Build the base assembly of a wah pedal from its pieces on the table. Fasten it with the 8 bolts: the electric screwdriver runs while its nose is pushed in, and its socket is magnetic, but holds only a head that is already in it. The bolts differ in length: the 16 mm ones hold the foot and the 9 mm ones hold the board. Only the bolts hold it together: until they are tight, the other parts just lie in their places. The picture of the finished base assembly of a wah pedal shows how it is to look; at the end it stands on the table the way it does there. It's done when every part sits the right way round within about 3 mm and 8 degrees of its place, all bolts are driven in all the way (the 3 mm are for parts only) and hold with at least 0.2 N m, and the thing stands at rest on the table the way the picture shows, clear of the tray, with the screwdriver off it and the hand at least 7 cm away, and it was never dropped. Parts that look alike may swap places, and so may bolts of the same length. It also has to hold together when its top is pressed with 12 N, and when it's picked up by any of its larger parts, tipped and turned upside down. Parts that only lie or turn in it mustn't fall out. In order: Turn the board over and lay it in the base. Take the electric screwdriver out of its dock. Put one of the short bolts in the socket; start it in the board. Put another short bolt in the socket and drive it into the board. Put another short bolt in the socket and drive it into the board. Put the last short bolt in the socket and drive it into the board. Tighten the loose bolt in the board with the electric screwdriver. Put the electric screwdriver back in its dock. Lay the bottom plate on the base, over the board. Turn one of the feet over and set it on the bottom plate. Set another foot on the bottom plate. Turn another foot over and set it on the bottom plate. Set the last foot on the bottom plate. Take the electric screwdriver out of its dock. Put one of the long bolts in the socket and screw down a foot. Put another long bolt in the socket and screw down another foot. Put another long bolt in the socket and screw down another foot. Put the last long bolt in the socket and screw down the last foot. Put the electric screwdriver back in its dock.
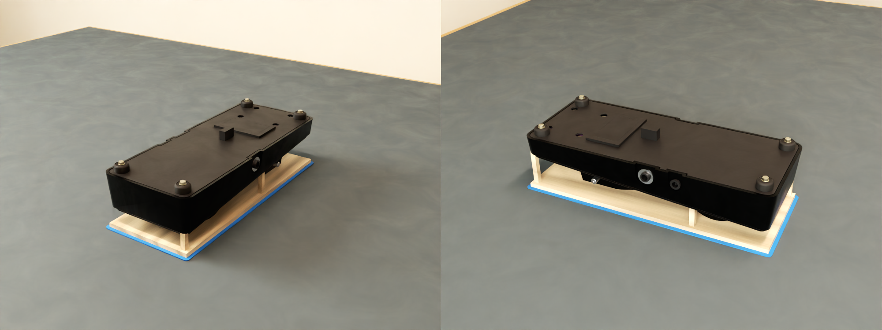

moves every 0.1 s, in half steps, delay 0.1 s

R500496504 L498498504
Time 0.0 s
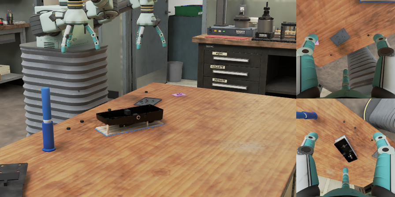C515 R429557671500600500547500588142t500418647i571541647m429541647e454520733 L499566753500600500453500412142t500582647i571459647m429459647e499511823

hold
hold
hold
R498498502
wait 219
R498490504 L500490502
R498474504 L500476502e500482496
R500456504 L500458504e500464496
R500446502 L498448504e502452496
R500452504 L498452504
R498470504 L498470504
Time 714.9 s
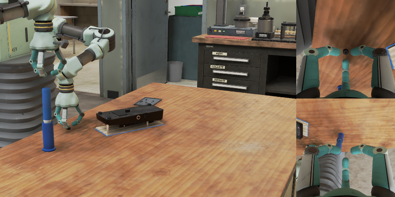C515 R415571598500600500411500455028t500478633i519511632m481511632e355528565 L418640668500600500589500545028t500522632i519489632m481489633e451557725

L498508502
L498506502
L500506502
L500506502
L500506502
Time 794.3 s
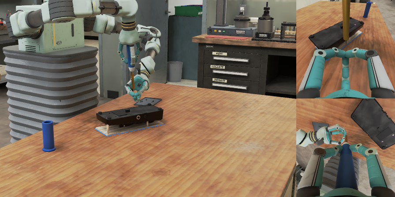C515 R483577704506596526426522436023t500483646i517510646m482511647e420518650 L485619716478537410411454503000t500507634i507496634m494496634e504565831

Rt498522487
Rt498522487
Rt498522487
Rt498522487
Rt498522487
Rt498522487
Rt498522487
Rt498522487
Rt498522487
Rt498522487
Rt498522487
Rt498522487
Rt498522487
Rt498522487
Rt498522487
Rt498522487
Rt498522487
Rt498522487
Rt498522487
Rt498522487 L499494508t500500499i499500499m501501498
R498496500t498522487i468486476 L502490520502500500500t500504499i503498499m497499498
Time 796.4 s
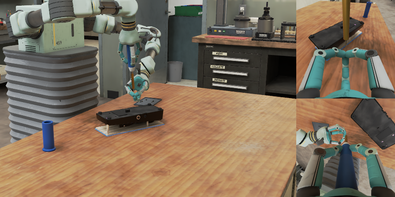C515 R483577704506596526426522436023t500483646i517510646m482511647e420518650 L485619716478537410411454503000t500507633i507496634m493496634e504565831

R508498499498500500500t498522487 L506486543510500499500t500506499i505497499m495497498
R520502498492500501500t498522487 L511486561520500496500m495497499
R541508495484500505500t498522487 L514488577535500493500i503498500
R555512495475500506500t498522488 L517492588545500492500t500502500
R555512495475500506500t498522488 L515494580545500492500t500501500
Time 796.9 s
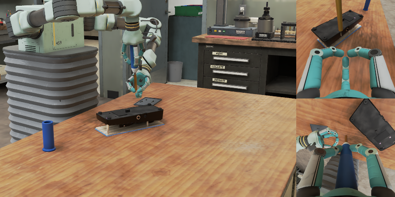C515 R489579704504598519426515435023t500483646i517510646m482511647e426517657 L488618729479552417410457495011t500513632i512493633m488493632e506547836

R543510496480500504500t498522488 L513498563539498493500
R526506496486500503500t498522487 L508500545533498493500e505418468
R520506496490500503500t498522487 L507502535529498492500e502444478
R518504496490500503500t498522487 L503500532529500494500e499464492
R520506496490500501500t498522488 L501502534529500494500
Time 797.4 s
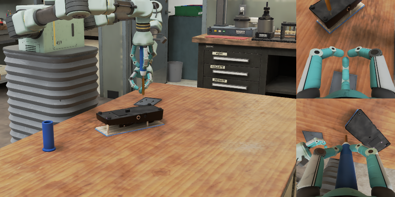C515 R496581702500600507425505434023t500483646i517510646m482511647e433516667 L491619741484572432408464484012t500514632i512493633m488493632e506530833

R520504498488500501500t498522488 L502502546537500495500e496474498
R520506498490500501500t498522488 L506506569553500490500e497466492
R514506497492500501500t498522487 L512510591569498486500e499464486
Rt498522487 L515512606580498483500e504470474
R500498498t498522487 L517514608580496481500e509484463
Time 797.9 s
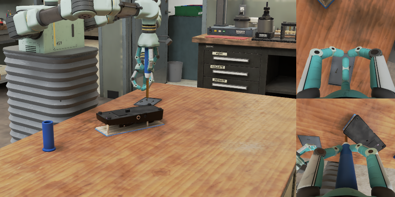C515 R501583702499600501426499433023t500483646i517510646m482511647e437516673 L494621757490593466406480472012t500514632i512493633m488493632e505524833

Rt498522488 L518518602578496482500e514500455
Rt498522488 L516524592570496484500e516518453
Rt498522488 L515536580557498487500e515538459
Rt498522488 L511544563541498489500e514550475
Rt498522488 L508550545525498494500e509558493
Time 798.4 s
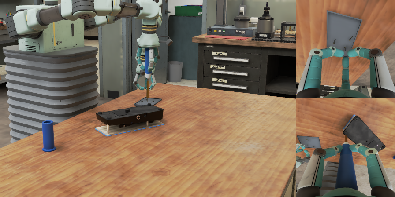C515 R501584702499600501425499433023t500483646i517510646m482511647e437516673 L498628778501599512406505466012t500514632i512493633m488493632e508528826

Rt498522488 L504544528e506554504
Rt498522488 L503534516504500498500
Rt498522487 L499518510e501528508
Rt498522487 L498510504
Rt498522488
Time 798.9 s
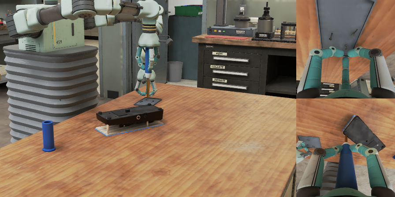C515 R501583702499600501425499433023t500483646i517510646m482511647e437516673 L499635782502598518406508466012t500514632i512493633m488493632e508536828

Rt498522488
Rt498522488
Rt498522488
Rt498522488
Rt498522488
Rt498522488
Rt498522488
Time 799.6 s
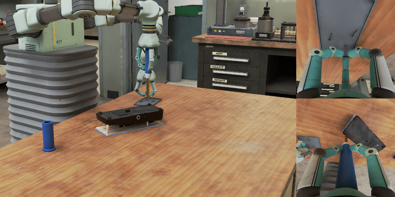C515 R501583702499600501425499433023t500483646i517510646m482511647e437516673 L499636782502598517406508466012t500514632i512493633m488493632e508536828

Rt498522488
Rt498522488
Rt498522488
Rt498522488
Rt498522488
Rt498522488
Rt498522488
Rt498522488
Rt498522488
Rt498522488
Rt498522488
Rt498522488
R498498498t498522488
R502502498t498522488
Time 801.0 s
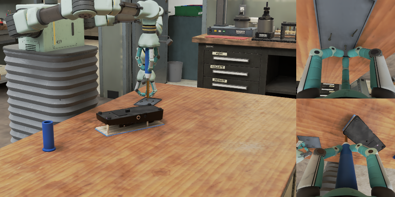C515 R501583702499600501425500433023t500483646i517510646m482511647e437516673 L499636782502598517406508466012t500514632i512493633m488493632e508536828

R504506498t498522488
R506506499t498522488
R506504499500500502500t498522488
Rt498522488
R498496500500500500500t498522488
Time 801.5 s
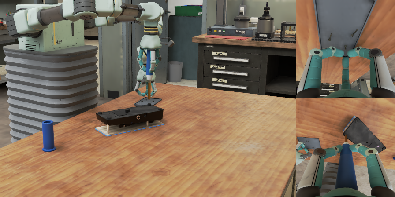C515 R503585701498600501426499433023t500483646i517510646m482511647e438517675 L499636782502598517406508466012t500514632i512493633m488493632e508536828

Rt498522488
Rt498522488
R496496500t498522488
Rt498522488
Rt498522488
Rt498522488
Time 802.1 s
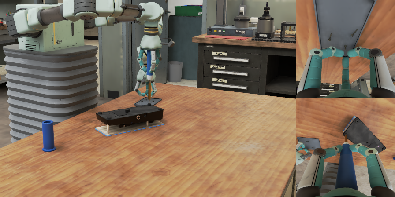C515 R503585701498600501425499433023t500483646i517510646m482511647e438517675 L499636782502598517406508466012t500514632i512493633m488493632e508536828

Rt498522488
R496498500t498522488
R496500500t498522488i468486477
R496502500t498522488
R496502500t498522488
R496502500t498522488
Rt498522488
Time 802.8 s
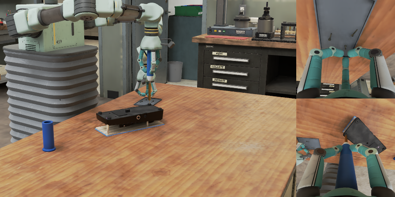C515 R503586701498600501425499433023t500483646i517510646m482511647e438518675 L499636782502598517406508466012t500514632i512493633m488493632e508536828

R496500498t498522488
Rt498522488
R496502498t498522488
R496502500t498522488
R496504500t498522488
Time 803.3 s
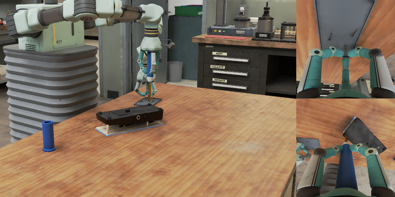C515 R503587701498600501426499433023t500483646i517510646m482511647e439519674 L499636782502598517406508466012t500514632i512493633m488493632e508536828

R496502500t498522488
R496502500t498522488
R496502500t498522488
R496504500t498522488
R496496500t498522488m534483476
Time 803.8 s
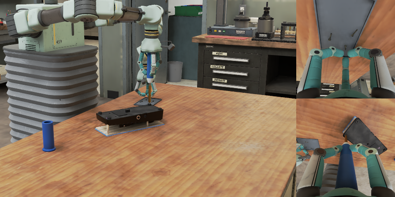C515 R503588701498600501426499433023t500483646i517510646m482511646e439519674 L499636782502598517406508466012t500514632i512493633m488493632e508536828

Rt498522488
Rt498522488
Rt498522488
Rt498522488
Rt498522488
Rt498522488
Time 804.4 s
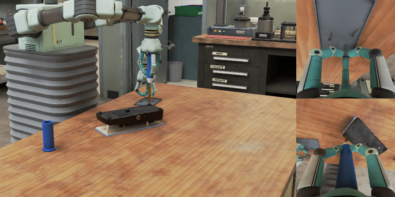C515 R503588701498600501426499433023t500483646i517510646m482511646e439519674 L499636782502598517406508466012t500514632i512493633m488493632e508536828

Rt498522488
Rt498522488
Rt498522488
Rt498522488
Rt498522488
Rt498522488
Rt498522488
Rt498522488
Rt498522488
Rt498522488
Rt498522488
Rt498522488
Rt498522488
Rt498522488
Rt498522488
Rt498522488
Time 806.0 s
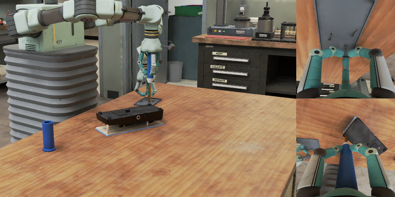C515 R503588701498600501425499433023t500483646i517510646m482511646e439519674 L499636782502598517406508466012t500514632i512493633m488493632e508536828

Rt498522488
Rt498522488
Rt498522488
Rt498522488
Rt498522488
Rt498522487
Rt498522487
Rt498522487
Rt498522488
Rt498522488
Rt498522488
Rt498522488
Rt498522488
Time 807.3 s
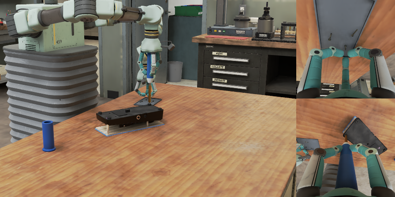C515 R503588701498600501425499433023t500483646i517510646m482511646e439519674 L499636782502598517406508466012t500514632i512493633m488493632e508536828

Rt498522488
Rt498522487
Rt498522487
Rt498522488
Rt498522488
Rt498522487
Rt498522487
Rt498522487
Rt498522488
Rt498522488
Rt498522488
Rt498522487
Rt498522487
Rt498522488
Rt498522488
Rt498522488
Rt498522488
Rt498522487
Rt498522487
Rt498522488
Rt498522488
Rt498522488
Rt498522488
Rt498522488
Rt498522488
Rt498522488
Rt497522488
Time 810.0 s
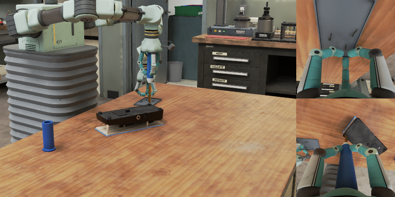C515 R503588701498600501425499433023t500483646i517510646m482511646e439519674 L499636782502598517406508466012t500514632i512493633m488493632e508536828

Rt497522488
R498498502t497522488
R496498502t497522488
Rt497522488
R494496499t497522488
R494496498t497522488m534482475
R496496496t497522488
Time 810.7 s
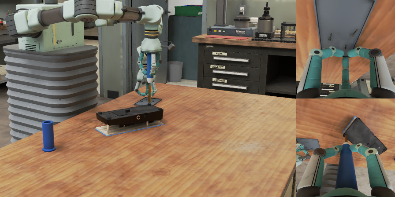C515 R503588701498600500426499433023t500483646i517510646m482511646e439519674 L499636782502598517406508466012t500514632i512493633m488493632e508536828

Rt497522488
R500498498t497522488
Rt497522488m534483476
R498498502t497522488
R496496504t497522488
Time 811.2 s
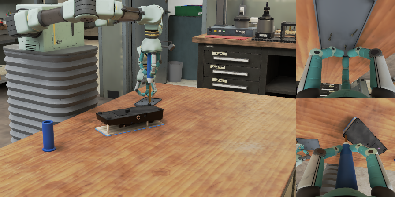C515 R503588701498600501425499433023t500483646i517510646m482511646e439520675 L499636782502598517406508466012t500514632i512493633m488493632e508536828

R494496501t497522488
Rt497522488
Rt497522488m534482475
Rt497522488
Rt497522488
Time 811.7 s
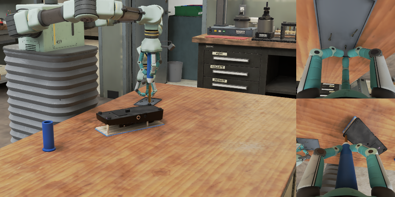C515 R503588701498600501425499433023t500483646i517510646m482511646e439519675 L499636782502598517406508466012t500514632i512493633m488493632e508536828

R496498500t497522488
Rt497522488
Rt497522488m534483476e503498508
Rt497522488
Rt497522488
Rt497522488
Rt497522488
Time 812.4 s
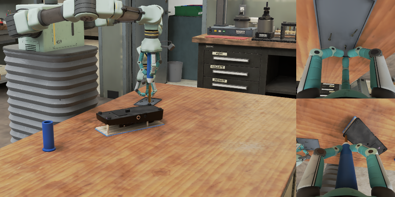C515 R503588701498600501425499433023t500483646i517510646m482511646e439518675 L499636782502598517406508466012t500514632i512493633m488493632e508536828

Rt497522488
Rt497522488
Rt497522488
Rt497522488
Rt497522488
Rt497522488
Rt497522488
Rt497522488
Rt497522488
Rt497522488
Rt497522488
Rt497522488
Rt497522488i469486478
Rt497522488
Rt497522488m534482475
Rt497522488
Rt497522488
Rt497522488
Rt497522488
Rt497522488
Rt497522488
Rt497522488
